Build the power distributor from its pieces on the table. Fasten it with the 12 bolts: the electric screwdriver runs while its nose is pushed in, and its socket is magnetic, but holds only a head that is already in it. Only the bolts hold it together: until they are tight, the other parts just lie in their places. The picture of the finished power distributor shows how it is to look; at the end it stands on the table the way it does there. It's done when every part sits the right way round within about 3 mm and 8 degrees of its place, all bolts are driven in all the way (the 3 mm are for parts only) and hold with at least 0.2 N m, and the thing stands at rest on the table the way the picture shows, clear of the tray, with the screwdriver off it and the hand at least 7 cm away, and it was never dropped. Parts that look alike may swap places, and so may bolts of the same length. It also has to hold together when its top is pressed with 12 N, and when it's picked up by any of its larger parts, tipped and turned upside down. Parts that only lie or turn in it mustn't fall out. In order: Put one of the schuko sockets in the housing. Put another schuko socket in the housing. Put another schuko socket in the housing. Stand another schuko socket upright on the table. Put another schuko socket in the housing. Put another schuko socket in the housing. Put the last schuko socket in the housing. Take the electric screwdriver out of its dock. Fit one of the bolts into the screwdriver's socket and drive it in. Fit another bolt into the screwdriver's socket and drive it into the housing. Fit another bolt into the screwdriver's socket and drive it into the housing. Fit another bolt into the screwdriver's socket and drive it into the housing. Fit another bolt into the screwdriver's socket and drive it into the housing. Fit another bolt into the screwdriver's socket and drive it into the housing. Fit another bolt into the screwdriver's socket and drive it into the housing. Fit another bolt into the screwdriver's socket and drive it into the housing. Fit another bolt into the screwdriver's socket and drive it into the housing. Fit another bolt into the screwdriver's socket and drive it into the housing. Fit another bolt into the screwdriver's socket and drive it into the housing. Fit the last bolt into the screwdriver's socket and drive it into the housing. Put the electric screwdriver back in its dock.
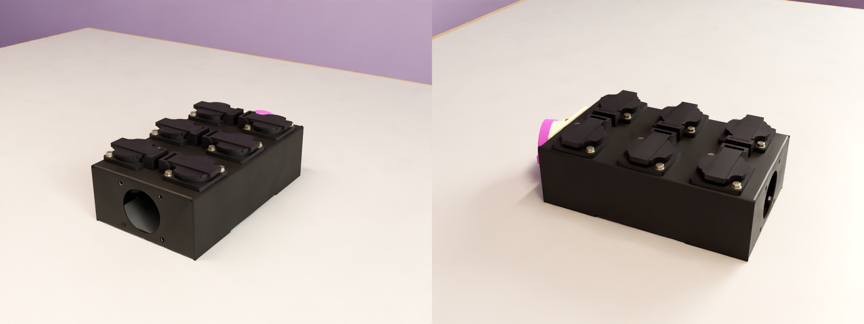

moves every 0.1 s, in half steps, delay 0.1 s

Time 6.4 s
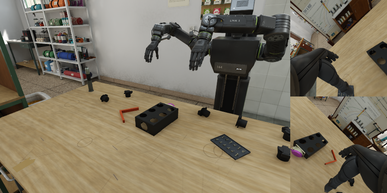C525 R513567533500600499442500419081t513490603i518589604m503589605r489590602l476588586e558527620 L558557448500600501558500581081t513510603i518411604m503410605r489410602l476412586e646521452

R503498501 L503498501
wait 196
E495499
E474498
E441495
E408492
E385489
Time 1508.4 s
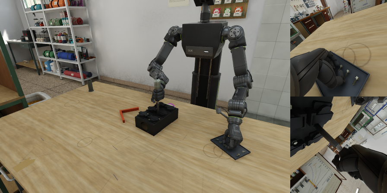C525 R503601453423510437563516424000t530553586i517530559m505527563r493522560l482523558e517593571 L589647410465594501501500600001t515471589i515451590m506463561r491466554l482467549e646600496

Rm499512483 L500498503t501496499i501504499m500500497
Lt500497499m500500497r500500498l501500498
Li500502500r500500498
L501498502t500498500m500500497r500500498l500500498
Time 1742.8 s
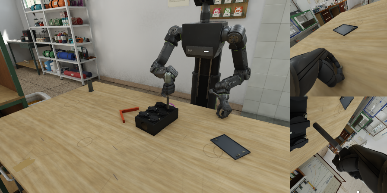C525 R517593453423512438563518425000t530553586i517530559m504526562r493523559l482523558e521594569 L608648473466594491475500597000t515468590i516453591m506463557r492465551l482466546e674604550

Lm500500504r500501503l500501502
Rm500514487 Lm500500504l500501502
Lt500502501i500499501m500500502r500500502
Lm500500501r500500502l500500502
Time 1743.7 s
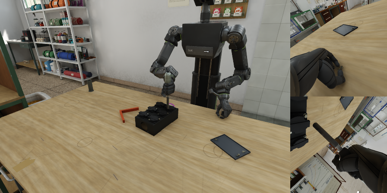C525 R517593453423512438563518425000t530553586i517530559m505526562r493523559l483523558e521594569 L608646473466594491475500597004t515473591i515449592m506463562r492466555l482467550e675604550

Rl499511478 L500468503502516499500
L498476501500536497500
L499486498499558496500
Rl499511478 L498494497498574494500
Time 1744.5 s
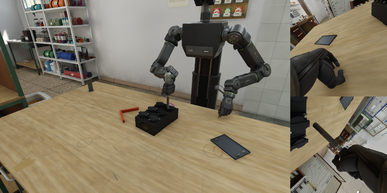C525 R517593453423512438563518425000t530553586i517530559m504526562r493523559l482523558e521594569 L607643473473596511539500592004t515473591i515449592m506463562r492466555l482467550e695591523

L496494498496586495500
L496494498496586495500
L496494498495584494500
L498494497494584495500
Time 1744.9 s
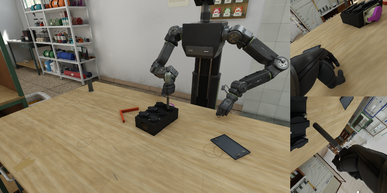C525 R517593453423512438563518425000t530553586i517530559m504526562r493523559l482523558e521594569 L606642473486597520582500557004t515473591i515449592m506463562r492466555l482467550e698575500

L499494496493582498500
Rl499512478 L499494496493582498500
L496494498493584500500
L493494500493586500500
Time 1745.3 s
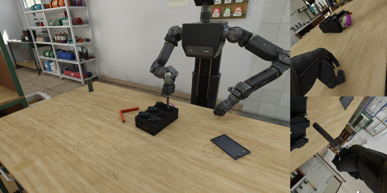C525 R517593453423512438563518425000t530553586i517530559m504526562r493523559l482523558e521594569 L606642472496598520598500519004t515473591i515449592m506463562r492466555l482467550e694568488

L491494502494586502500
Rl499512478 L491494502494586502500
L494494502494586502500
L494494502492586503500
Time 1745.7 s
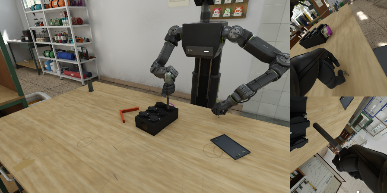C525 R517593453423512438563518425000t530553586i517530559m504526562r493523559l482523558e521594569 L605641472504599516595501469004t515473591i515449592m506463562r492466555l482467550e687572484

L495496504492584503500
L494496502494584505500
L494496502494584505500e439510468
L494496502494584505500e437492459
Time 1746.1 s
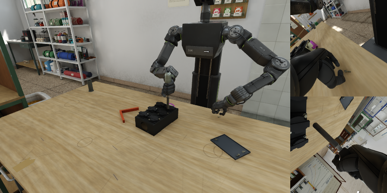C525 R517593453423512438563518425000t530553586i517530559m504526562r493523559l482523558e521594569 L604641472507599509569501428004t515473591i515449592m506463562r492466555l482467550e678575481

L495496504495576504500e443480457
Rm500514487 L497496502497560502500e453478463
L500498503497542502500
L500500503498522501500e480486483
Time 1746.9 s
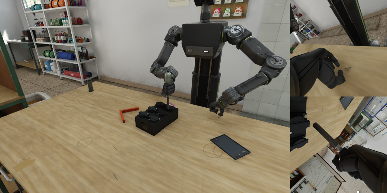C525 R517593453423512438563518425000t530553586i517530559m505527564r493523559l482523558e521594569 L603641471507600503533501406004t515473591i515449592m506463562r492466555l482467550e669570473

hold
hold
hold
Rm500512484
hold
hold
hold
hold
hold
hold
Rm500512484
hold
hold
hold
Rm500512483
hold
hold
hold
hold
hold
hold
Rm499513485
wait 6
Rm499513486
hold
hold
hold
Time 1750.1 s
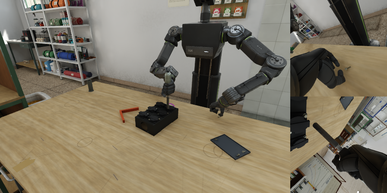C525 R517593453423512438563518425000t530553586i517530559m505526562r493523559l482523558e521594569 L604641471507600503533501406004t515473591i515449592m506463562r492466555l482467550e669570473

hold
Rm500513486
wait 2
L504502505
L506506505500498500500e500492497
L509508506
L509508506
L509508506500498500500
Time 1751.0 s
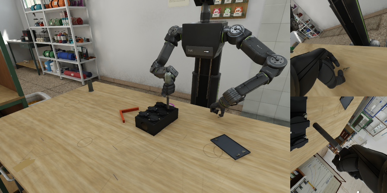C525 R517593453423512438563518425000t530553586i517530559m505526562r493523559l482523558e521594569 L605643472507600503534501406004t515473591i515449592m506463562r492466555l482467550e669569473

L509508506500496500500e503496498
L509508506
L509508506
Rm499514487 L509508506497498500500
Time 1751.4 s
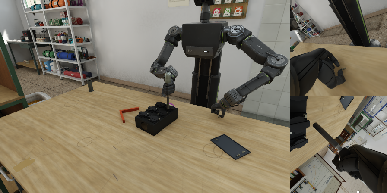C525 R517593453423512438563518425000t530553586i517530559m505526562r493523559l482523558e521594569 L606645472507600504536501407004t515473591i515449592m506463562r492466555l482467550e670569473

L508510507497496500500
L504508505
L501508504500498500500
L500508503
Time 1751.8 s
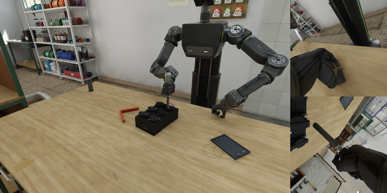C525 R517593453423512438563518425000t530553586i517530559m504526562r493523559l482523558e521594569 L607646473507600503537500407004t515473591i515449592m506463562r492466555l482467550e671569473

L500508503
L500508503
Rm500513486 L501506502
L501506502
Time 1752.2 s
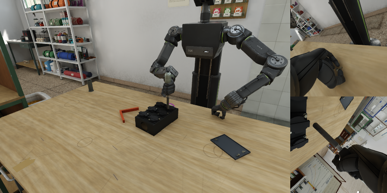C525 R517593453423512438563518425000t530553586i517530559m504526562r493523559l482523558e521594569 L607648473507600503537500407004t515473591i515449592m506463562r492466555l482467550e670570473

L501506502
L500498503
hold
hold
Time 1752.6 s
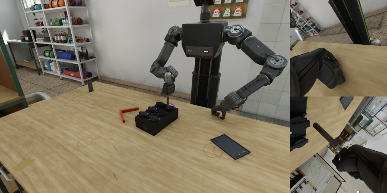C525 R517593453423512438563518425000t530553586i517530559m505526562r493523559l482523558e521594569 L607648473507600503537500407004t515473591i515449592m506463562r492466555l482467550e670570473

Lt500499500
hold
hold
Li499500500
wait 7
Rl500512478
hold
hold
hold
hold
Rl499511478
hold
Rm499514487
Rl499511478
hold
L501498502t500498500i500502500
Rl498511478 Lt500498499i500502499
Lt500496498i501505498m500500498r500500498l500500498
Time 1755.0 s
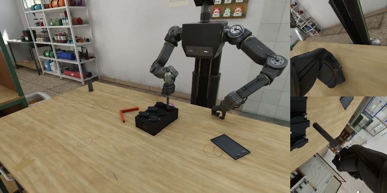C525 R517593453423512438563518425000t530553586i517530559m504527564r493523559l482523558e521594569 L607648473507600503537500407002t515471590i515450592m506463562r492466555l482467550e671570473

Rm500512485 L500500503t500495497i501505497m500500497
Lt500497499i500503499r500500497l501500498
L500500503t500497499i500502499m500500497l501500498
Li500502500r500500498
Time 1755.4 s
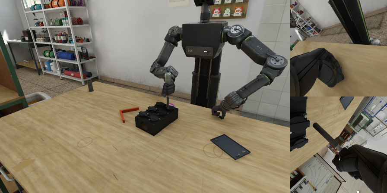C525 R517593453423512438563518425000t530553586i517530559m504527563r493523559l482523558e521594569 L607648473507600503537500407000t515467588i516454590m506463559r492466553l483467548e670570473

Rl499512478 Lt500497499i500503499m500500497r500500498l500500498
Rm500512484 L500500503r500500498l500500498
Li501503499m500500497r500500498
Rl499512478 Lt501497499r500500498l500500498
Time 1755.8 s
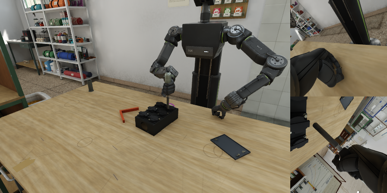C525 R517593453423512438563518425000t530553586i517530559m504527563r493523559l482523558e521594569 L607648473507600503537500407000t515467589i516454590m506463555r492466549l482467545e670570473

Lm500500498r500500498
Li500503499m500500498r500499498
Lm500499498l500499499
hold
Rm500512484 Lr499499499
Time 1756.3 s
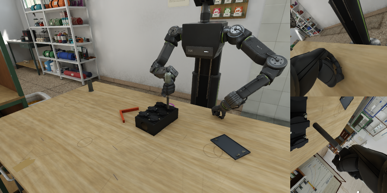C525 R517593453423512438563518425000t530553586i517530559m504527563r493523559l482523558e521594569 L607648473507600503537500407000t515467589i516454590m506462553r492465548l482466543e670570473

Ll500499499
hold
Lr500499499
Rm500512483
hold
Le506542528
hold
Lt500496499
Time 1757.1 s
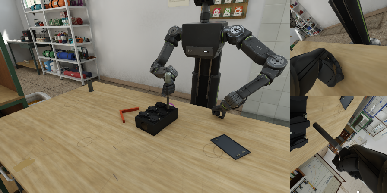C525 R517593453423512438563518425000t530553586i517530559m505526562r493523559l482523558e521594569 L607648473507600503537500407000t515467589i516455590m506462553r492464547l482465543e671574476

Lt500497499
L502498503
L502496503t500498499i500502499r500500501l500500501e499494496
Rm500513485 L502492503t500498500m500500501
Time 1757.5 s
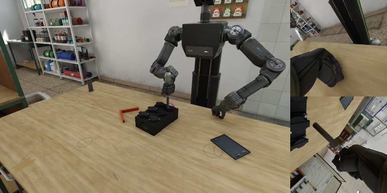C525 R517593453423512438563518425000t530553586i517530559m505525562r493523559l482523558e521594569 L607648473507600503537500407000t515467589i516454590m506462553r492464547l482465543e672575477

L501486502m500501502e499484488
L494480499r500501501l500501501
Rl499512478 L488474497i500502499r500501501e488476481
L482470496m500500501r500501502l501501501
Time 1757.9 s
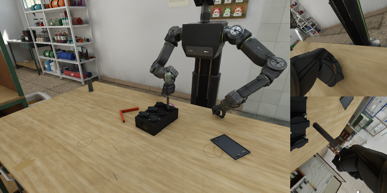C525 R517593453423512438563518425000t530553586i517530559m505526562r493523559l482523558e521594569 L607646472507600503537500407000t515466590i516454591m506463554r492465548l482466544e672572475

Rm499513486 L481468494m500500502l501500501e483476480
L485476496
Ll500500501
L496494501
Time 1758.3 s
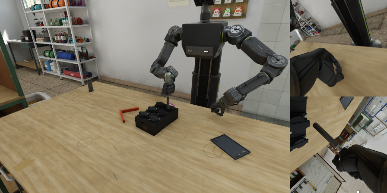C525 R517593453423512438563518425000t530553586i517530559m505526562r493523559l482523558e521594569 L604641471507600503537500407000t515466590i516454591m506463556r492465550l482466545e670569472

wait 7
Rm499514486
hold
Rm500514487
hold
hold
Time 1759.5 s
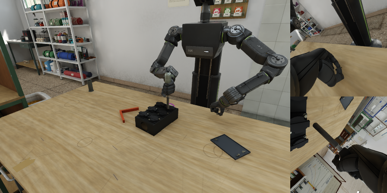C525 R517593453423512438563518425000t530553586i517530559m505526562r493523559l482523558e521594569 L604641471507600503537500407000t515466590i516454591m506463556r492465550l482466545e670569472

hold
hold
Li500502499
hold
hold
Rm499513486
hold
hold
hold
hold
Rr499515486
hold
Rl499511478
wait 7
Rr498515486
hold
hold
Rm500514487
hold
hold
hold
Rr498515486
hold
hold
R502498503500498497500 L498498504500500503500
R512496506502494493500 L492498509496496508500
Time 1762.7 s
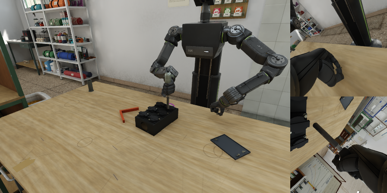C525 R517593453423512438564518425000t530553586i517530559m505526563r493523559l482523558e521594569 L604641471507600503537500407000t515466590i516454591m506463556r492465550l482466545e670569472

R524496509506490488500 L482498513492490519500
R533496511508488484500 L472500519486484528500
R540496510508486481500 L462500523480478537500
R547494510511482477500 L458502524477476542500
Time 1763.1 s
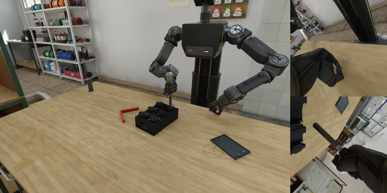C525 R522593454428520433569516430000t530553586i517530559m505526563r493523559l482523558e519593569 L599641473494600496544499410000t515466590i516454591m506463556r492465550l482466545e674569474

R556494511515478474500 L455502526475474543500
R562492513517474472500m499513486 L453502527473474545500
R565494514519474471500 L451502529471474544500
R564496515519474471500 L450500527469474543500
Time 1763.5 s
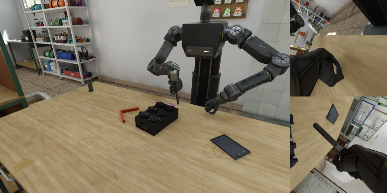C525 R533593455442536427580510441000t530553586i517530559m504526562r493523559l482523558e515590568 L591642476472593479558499418000t515466590i516454591m506463556r492465550l482466545e681569478

R560502513520476473500 L450500527467474542500
R557504513520476473500 L447500529467474542500
R554510509519476476500 L445500533465476541500
R546524508516480481500 L445500536464476539500
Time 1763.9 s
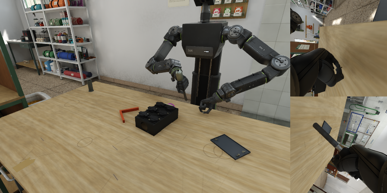C525 R544595457460553425589503455000t530553586i517530559m504526562r493523559l482523558e513586566 L580642480455577454571499429000t515466590i516454591m506463556r492465550l482466545e683576484

R536542505514484485500 L447502532463474537500
R526554505510488487500r497515486 L453504527465474533500
R523558508509490488500 L464510522467476527500
R520556510508492491500 L482518519478482517500
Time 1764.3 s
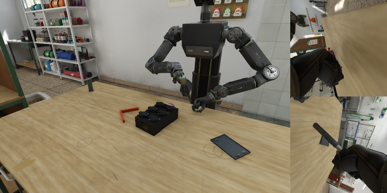C525 R549603457468559426592499460000t530553586i517530559m504526562r492523559l482523558e513586566 L573642484450559437579501438000t515465589i516454591m506463556r492465550l482466545e682594505

R521552512507494492500 L495524514486490508500
R520550513506494495500 L502520509
R520546513506494495500r499515486 L504514505
R518540514 L502508503
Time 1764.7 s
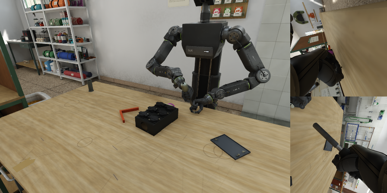C525 R552612459473563427593498464000t530553586i517530559m504526562r492523559l482523558e515588566 L572645485451554432581500441000t515465589i516454591m506463556r492465550l482466545e681598514

R518534517m500514487
R518530517
R519528518
R516526518
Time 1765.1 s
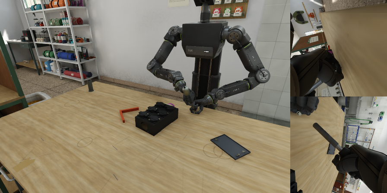C525 R556619461474564427594497465000t530553586i517530559m505526562r493523559l482523558e517591568 L572646485451554432581500442000t515465589i516454591m506463556r492465550l482466545e681598514

R515524516
R515520516
R514516515
R511510512 L501500502
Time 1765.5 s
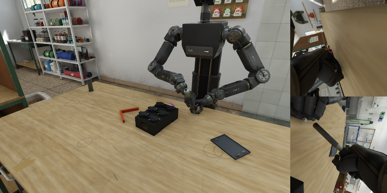C525 R558623463474564427594497465000t530553586i517530559m505526562r493523559l482523558e518593570 L572646485451554432581500442000t515465589i516454591m506463556r492465550l482466545e681598514

R505504506
hold
Li500502499
hold
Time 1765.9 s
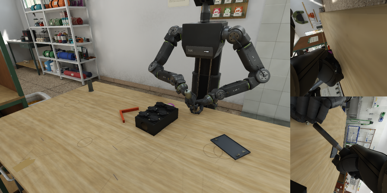C525 R558623464474564427594497465000t530553586i517530559m505526562r493523559l482523558e519594571 L572646485451554432581500442000t515465589i516454591m506463556r492465550l482466545e681598514

hold
hold
hold
hold
hold
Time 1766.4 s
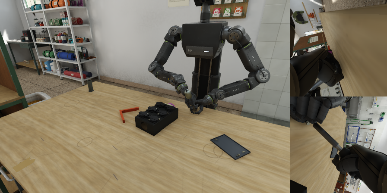C525 R558623464474564427594497465000t530553586i517530559m505526562r493523559l482523558e519594571 L572646485451554432581500442000t515466589i516454591m506463556r492465550l482466545e681598514

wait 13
Li501503499
hold
hold
hold
Lt501499500
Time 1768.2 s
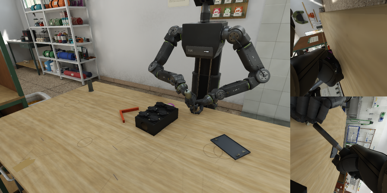C525 R558623464474564427594497465000t530553586i517530559m505526562r493523559l482523558e519594571 L572646485451554432581500442000t514466590i516455591m506463556r492465550l482466545e681598514

hold
hold
hold
hold
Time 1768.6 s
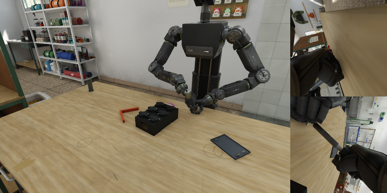C525 R558623464474564427594497465000t530553586i517530559m505526562r493523559l482523558e519594571 L572646485451554432581500442000t515466590i516455591m506463556r492465550l482466545e681598514

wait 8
Rr498514485 Lt500496498i500505497
Li501505496m500500498r500499499l500499499
Lt501495497i501506496r500499498l500499498
Lm500500498
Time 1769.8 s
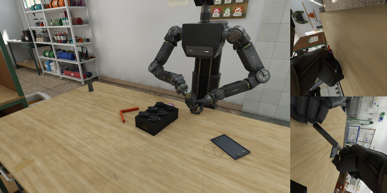C525 R558623464474564427594497465000t530553586i517530559m505526562r493523559l482523558e519594571 L572646485451554432581500442000t515466590i516455591m506463555r492465550l482466545e681598514

Lt501495498m500499498r500499498
Ll500500499
hold
hold
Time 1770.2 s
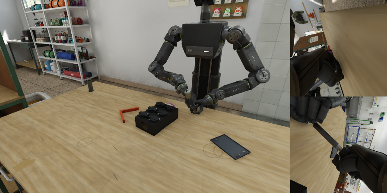C525 R558623464474564427594497465000t530553586i517530559m505526562r493523559l482523558e519594571 L572646485451554432581500442000t515466590i516455591m506462553r492464547l482465543e681598514

hold
hold
Rr498515486
hold
hold
hold
hold
hold
Rm500513486
Ri500507487
hold
hold
hold
hold
hold
hold
hold
Rm499514487
hold
hold
hold
hold
hold
hold
hold
hold
hold
hold
hold
hold
Rr499515486
hold
hold
hold
hold
Rm500514487
hold
hold
hold
Rr498514486
hold
hold
hold
hold
hold
hold
hold
hold
Rr498514486
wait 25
Rm499513486
hold
Ri501507488
hold
hold
hold
hold
hold
Rm500514487
Ri500507488
hold
hold
hold
hold
hold
Li502507495
hold
Li500507495
hold
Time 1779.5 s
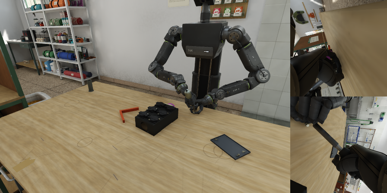C525 R558623464474564427593497465000t530553586i517530559m505526562r493523559l482523558e519593571 L572645485451554432581501442000t514466590i519456591m506462553r492464547l482465543e681598514

hold
L500500500
hold
hold
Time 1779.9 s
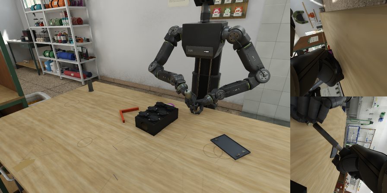C525 R558623464474564427594497465000t530553586i517530559m505526562r493523559l482523558e519594571 L572646485451554432581500442000t515466590i516455591m506462553r492464547l482465543e681598514

Li501506496
hold
hold
hold
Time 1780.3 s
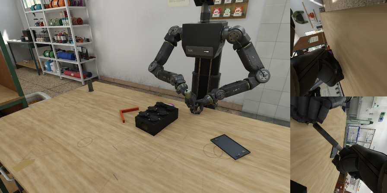C525 R558623464474564427594497465000t530553586i517530559m505526562r493523559l482523558e519594571 L572646485451554432581500442000t515466590i516455591m506462553r492464547l482465543e681598514

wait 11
R501496504498500501500
R505490506493500508500
R508486511486500515500
R514482515479502523500
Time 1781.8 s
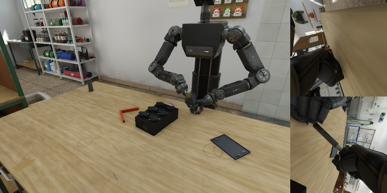C525 R559622465471559424594500465000t530553586i517530559m505526562r493523559l482523558e520595572 L572646485451554432581500442000t515466590i516455591m506462553r492464547l482465543e681598514

R513482518478502524500
R513484518479502523500
R512488516483502520500
R510492513486502515500
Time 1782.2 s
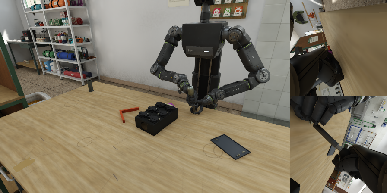C525 R560620467464547419593508463000t530553586i517530559m505526562r493523559l482523558e524599577 L572646485451554432581500442000t515466590i516455591m506462553r492464547l482465543e681598514

R507494510490502510500 L500498503
R505496506
R504500505
hold
